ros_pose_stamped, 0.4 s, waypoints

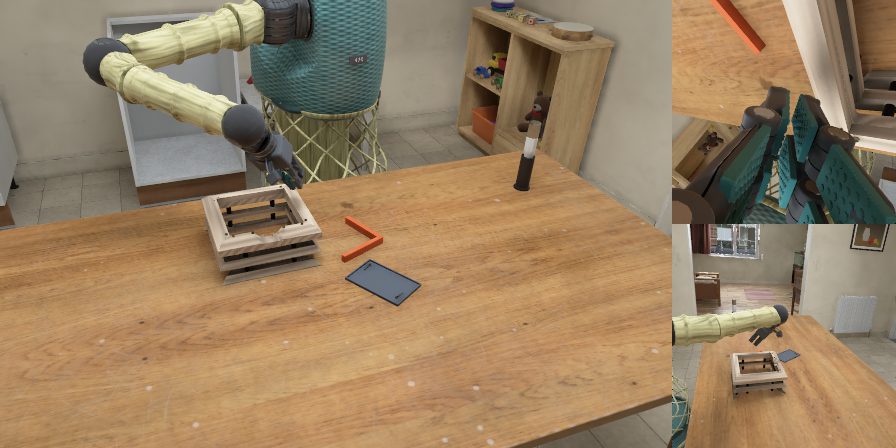R 606 -395 184, -26 58 -77, -68 -68 -29, 6. Base. Camera 1705 -862 816, -74 39 -54, 46 89 1
pose: {position: {x: 0.6064, y: -0.3946, z: 0.1842}, orientation: {x: -0.885, y: 0.316, z: 0.236, w: 0.246}}
gripper: {position: 0.0062}
base: {forward: 0.0000, left: 0.0000, turn_left: 0.000}

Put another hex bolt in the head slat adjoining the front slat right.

pose: {position: {x: 0.5561, y: -0.4205, z: 0.1909}, orientation: {x: -0.802, y: 0.490, z: 0.293, w: 0.174}}
gripper: {position: 0.0056}
base: {forward: 0.0000, left: 0.0001, turn_left: -0.001}
